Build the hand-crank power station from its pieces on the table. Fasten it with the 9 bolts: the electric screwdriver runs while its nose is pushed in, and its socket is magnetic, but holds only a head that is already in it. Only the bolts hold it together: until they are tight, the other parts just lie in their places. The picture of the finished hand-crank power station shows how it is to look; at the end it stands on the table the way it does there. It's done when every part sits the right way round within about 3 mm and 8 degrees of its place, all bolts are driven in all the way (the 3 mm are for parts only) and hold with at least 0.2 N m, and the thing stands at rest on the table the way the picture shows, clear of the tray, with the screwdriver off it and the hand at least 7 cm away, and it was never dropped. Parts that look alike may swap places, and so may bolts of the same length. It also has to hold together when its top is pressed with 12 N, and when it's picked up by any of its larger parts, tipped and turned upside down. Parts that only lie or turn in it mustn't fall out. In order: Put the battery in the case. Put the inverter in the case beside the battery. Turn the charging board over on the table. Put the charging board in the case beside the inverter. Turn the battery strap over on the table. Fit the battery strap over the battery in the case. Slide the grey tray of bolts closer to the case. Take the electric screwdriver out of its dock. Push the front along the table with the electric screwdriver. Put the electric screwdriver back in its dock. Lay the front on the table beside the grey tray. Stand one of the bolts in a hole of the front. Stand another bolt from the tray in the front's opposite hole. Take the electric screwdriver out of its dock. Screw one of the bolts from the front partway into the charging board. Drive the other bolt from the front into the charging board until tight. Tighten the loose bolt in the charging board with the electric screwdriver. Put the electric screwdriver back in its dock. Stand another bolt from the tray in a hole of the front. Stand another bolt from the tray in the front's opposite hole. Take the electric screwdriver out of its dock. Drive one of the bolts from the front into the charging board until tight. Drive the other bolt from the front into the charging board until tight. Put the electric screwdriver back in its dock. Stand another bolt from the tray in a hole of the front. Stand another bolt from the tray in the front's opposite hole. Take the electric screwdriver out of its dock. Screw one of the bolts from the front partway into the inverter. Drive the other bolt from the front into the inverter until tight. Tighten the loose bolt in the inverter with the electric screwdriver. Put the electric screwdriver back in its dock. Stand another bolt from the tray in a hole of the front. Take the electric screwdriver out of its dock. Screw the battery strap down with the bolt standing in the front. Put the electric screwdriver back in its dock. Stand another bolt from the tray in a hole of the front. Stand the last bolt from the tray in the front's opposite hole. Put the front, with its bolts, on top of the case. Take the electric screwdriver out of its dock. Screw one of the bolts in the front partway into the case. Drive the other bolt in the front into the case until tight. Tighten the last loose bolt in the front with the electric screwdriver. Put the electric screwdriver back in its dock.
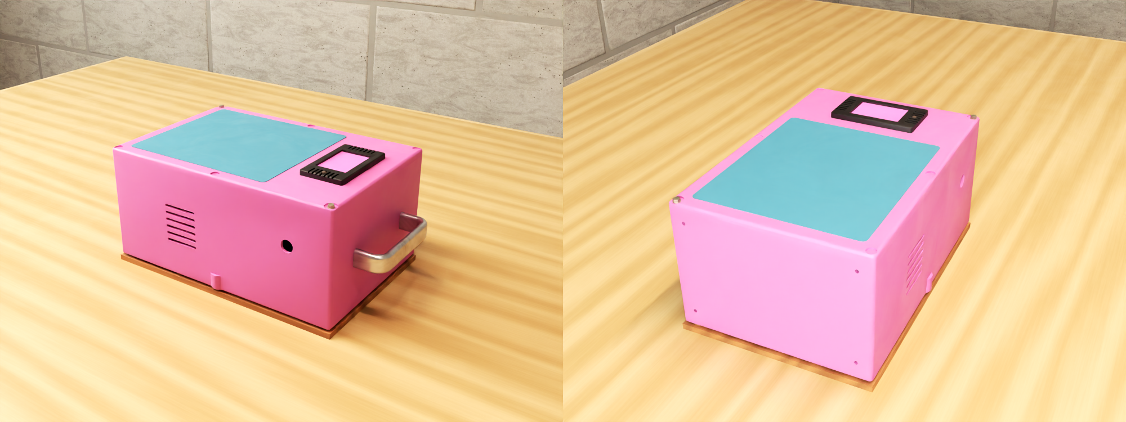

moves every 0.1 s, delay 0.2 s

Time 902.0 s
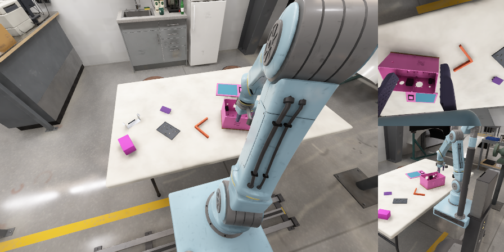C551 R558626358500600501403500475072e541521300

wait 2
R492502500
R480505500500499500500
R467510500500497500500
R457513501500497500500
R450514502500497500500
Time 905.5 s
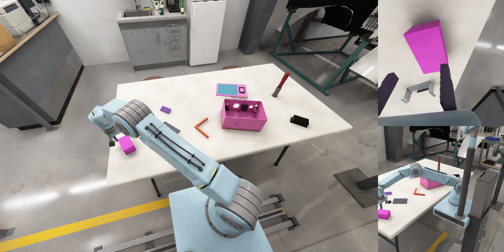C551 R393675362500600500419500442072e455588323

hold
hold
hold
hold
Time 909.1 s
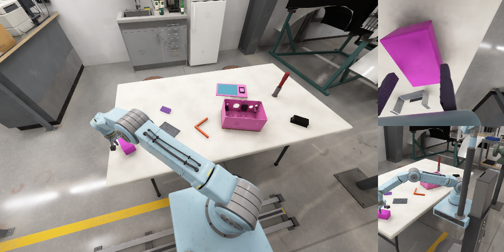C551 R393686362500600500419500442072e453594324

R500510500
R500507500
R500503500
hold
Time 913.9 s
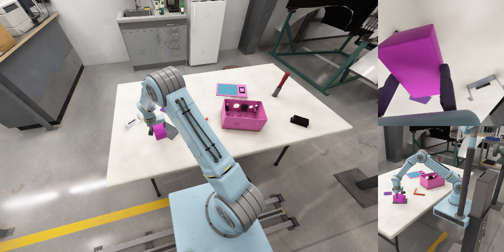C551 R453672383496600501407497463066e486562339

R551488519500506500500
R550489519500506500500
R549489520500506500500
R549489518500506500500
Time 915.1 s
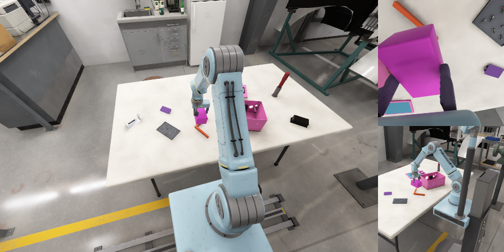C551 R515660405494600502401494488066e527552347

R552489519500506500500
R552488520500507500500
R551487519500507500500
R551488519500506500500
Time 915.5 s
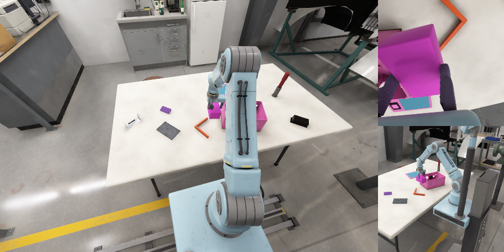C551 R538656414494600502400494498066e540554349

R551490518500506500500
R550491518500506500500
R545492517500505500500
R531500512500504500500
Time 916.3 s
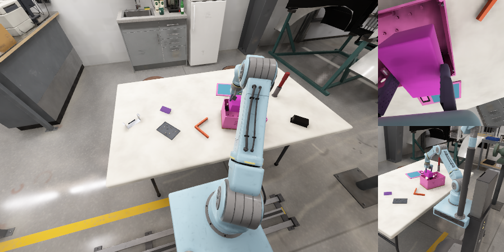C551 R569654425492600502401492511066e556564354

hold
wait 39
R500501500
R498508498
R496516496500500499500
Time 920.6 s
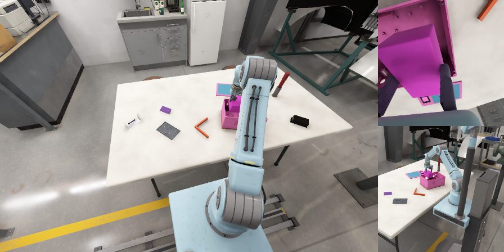C551 R569654425492600502401492511066e556565354

R494519495
R494520495
R495520495500500499500
R496520496
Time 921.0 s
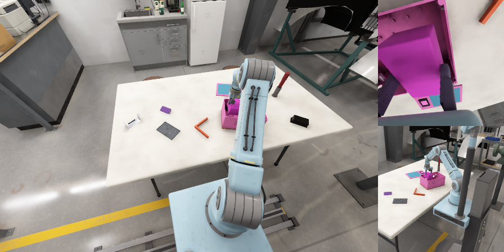C551 R567662423493600502401492511066e556567356

R499519498
R501519499
R502519499
R500520499
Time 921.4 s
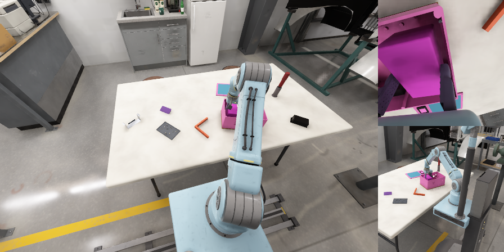C551 R566671422493600502401493511066e556571358

R500518499
R499518500
R499517500
R499515500
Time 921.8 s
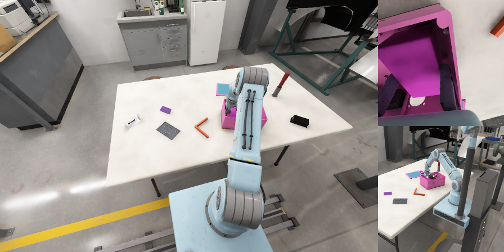C551 R566680422493600502401493511066e557577361

R500508500500500499500
hold
hold
hold
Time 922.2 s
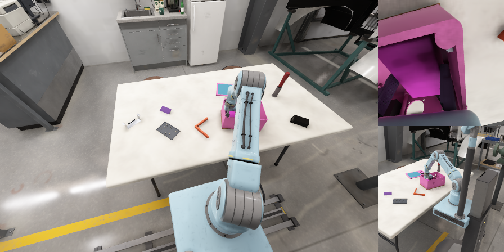C551 R566686422493600502401493511066e557580362

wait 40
R500499500499501500500
hold
R501500500
R501501500
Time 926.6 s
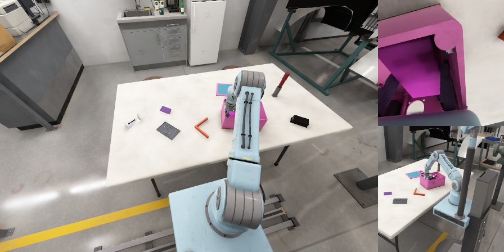C551 R566686422493600501401493512066e557580362

hold
R500501500
R500499500
hold
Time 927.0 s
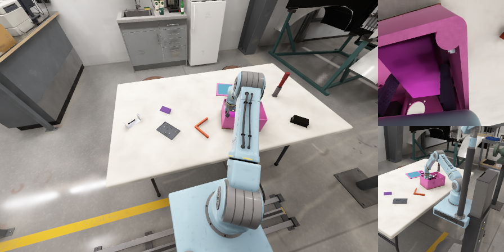C551 R566686422493600501401493512066e556581363

R500498500
hold
hold
hold
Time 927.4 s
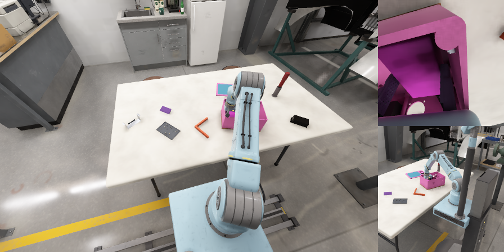C551 R566686422493600501401493512066e557581363

hold
hold
hold
R500499500500500499514
R500500500500500500500
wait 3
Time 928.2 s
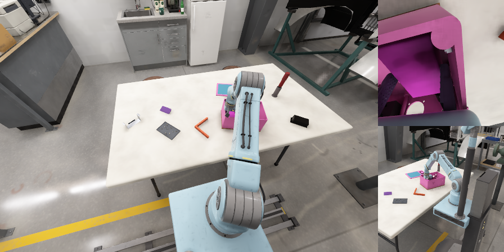C551 R566686422493600501401493512072e557581363

R501498500
R501495500
R501493500
R501491499
R501493499
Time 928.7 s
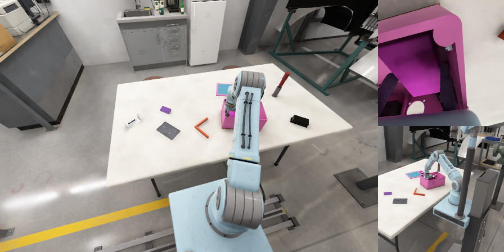C551 R566685422493600501401493512072e557579362

hold
hold
hold
hold
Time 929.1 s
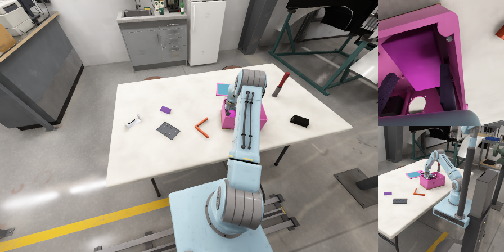C551 R567683422493600501401493512072e557578362

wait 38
R501498500500499500500
R503490499500494500500
R506483498501487499493
R510485496502477499500
R513492495502469499491
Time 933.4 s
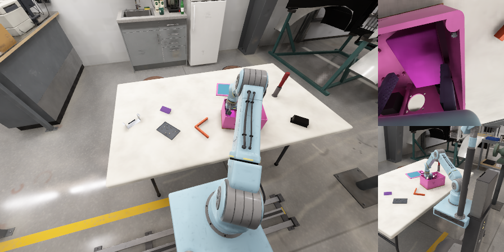C551 R568679422494600501400494502068e558575360

R516497495502466499500
R515499495502466499494
R515500494502466499500
R515500494502466499494
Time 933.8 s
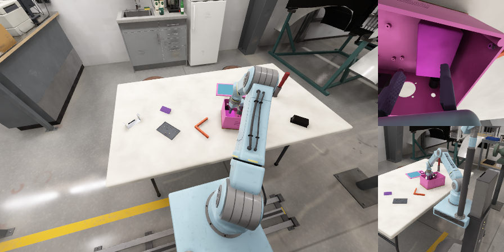C551 R574677420495600501411496455055e565574357

R515499494502465499500
R515499494501466499494
R515500494501466499500
R514503495501467499496
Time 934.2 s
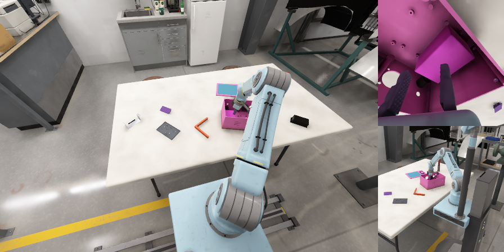C551 R581676417496600501451499413043e573574354

R513510496501471499500
R510517498501477500500
R505524499501487500500
R500528500
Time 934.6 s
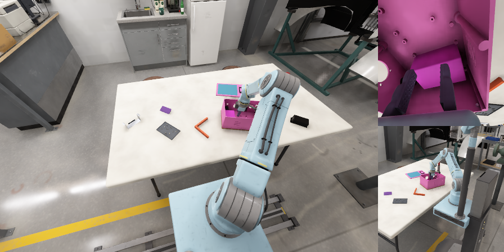C551 R586680415497600501486500401040e580577353

R498527500
R499522500
R499513500
hold
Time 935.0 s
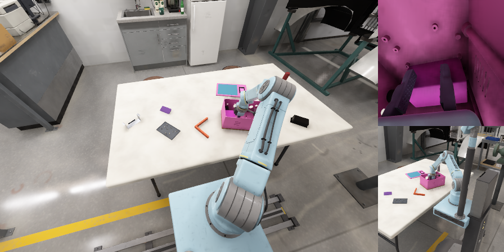C551 R586691415497600501489501401040e581585355

R500500500
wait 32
R499500500
R497500500
R496499500
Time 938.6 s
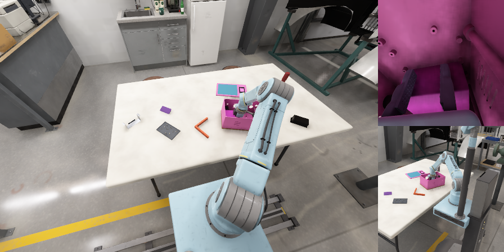C551 R586692415497600501489501401040e581585356

R496499501
R496500501
R496501501
R495500500
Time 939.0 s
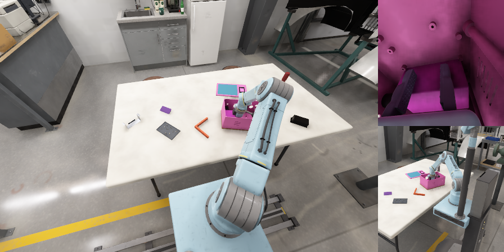C551 R584692416497600501489501401040e580585356

R495500500
R495500500
R495499500
R496499501
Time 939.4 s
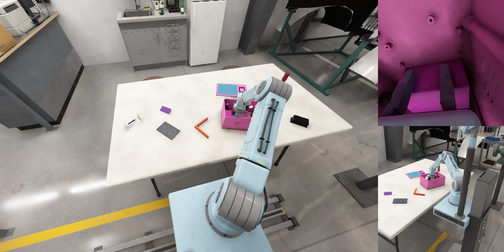C551 R582692416497600501489501401040e579584356

hold
hold
hold
hold
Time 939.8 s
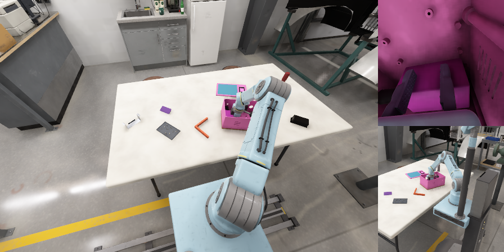C551 R581692416497600501489501401040e578584357

hold
hold
hold
hold
hold
hold
hold
hold
hold
hold
hold
hold
hold
hold
hold
hold
hold
hold
hold
hold
hold
hold
hold
hold
hold
hold
hold
R499500500
hold
R498500500
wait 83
R500499500
R502490500
R504479500
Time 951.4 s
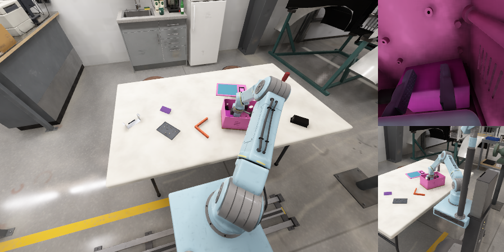C551 R581692416497600501489501401040e578584357

R503466499
R503459499499500500503
R513458497499502499500
R527462493499505498507
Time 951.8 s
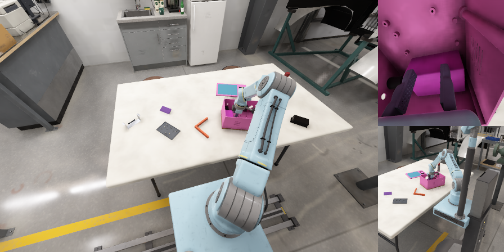C551 R582676416497600501489501401044e578575353

R540473489498507497500
R546485488498508496505
R550495487498509496500
R552499486498509496506
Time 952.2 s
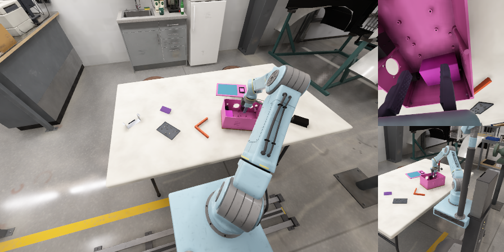C551 R597667411501600499480499402051e581569347

R552501486498509495500
R552501486498509495505
R552500486498509495500
R552501487498509495505
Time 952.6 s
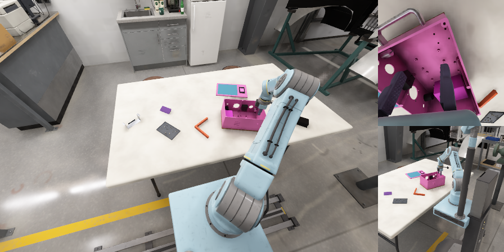C551 R622667404508600495465498406062e589572344

R548504488499508495500
R544507487499507495500
R532511490499506496500
R519513494
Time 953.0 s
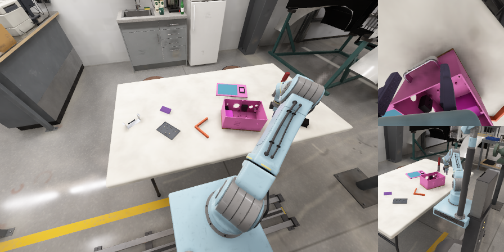C551 R642669399515599492454499411066e595578343

R508509498500501499500
R503503499
R500500500500500500504
R499500500500500500500
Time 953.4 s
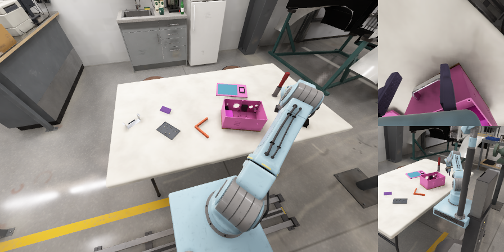C551 R646672398516598491452500412066e598582343

R500500500500500500496
hold
hold
hold
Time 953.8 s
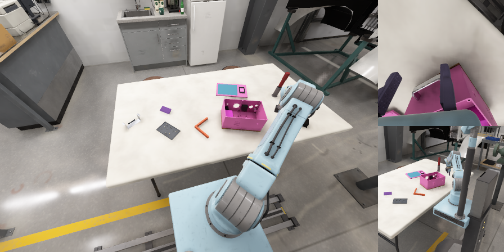C551 R646672398516598491452500412067e598582343

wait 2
B500498500
B500490500
B499478500
B499464500
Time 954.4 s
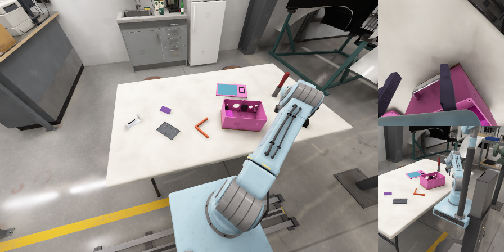C551 R646671398516598491452500412067e597582343

B500453500
B500446500
B499441500
B499440500
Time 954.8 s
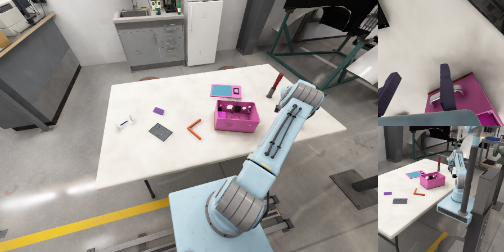C551 R646672398516598491452500412067e598582343

B500442500
B500446500
B499454500
B499464500
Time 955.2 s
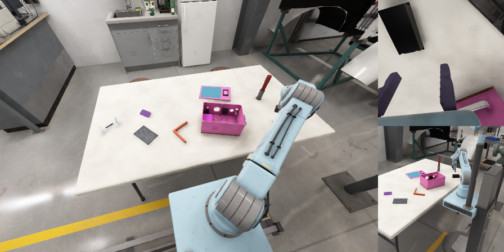C551 R645672398515598491452500412067e597582343

B500476500
B500489500
hold
hold
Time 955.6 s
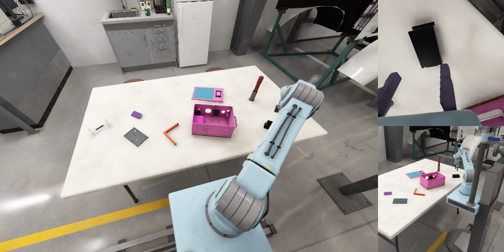C551 R645672398515598491452500412067e597582343

hold
hold
hold
hold
hold
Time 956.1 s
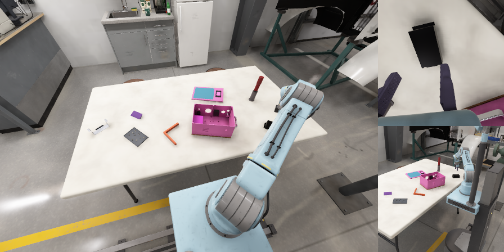C551 R645672398515598491452500412067e597582343

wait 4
R500504500
R499514501
R499523502
R499525501
R499520500
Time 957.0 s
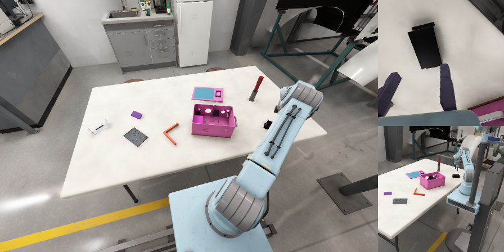C551 R645677398515598491452500412067e598586344

R500510500
hold
hold
hold
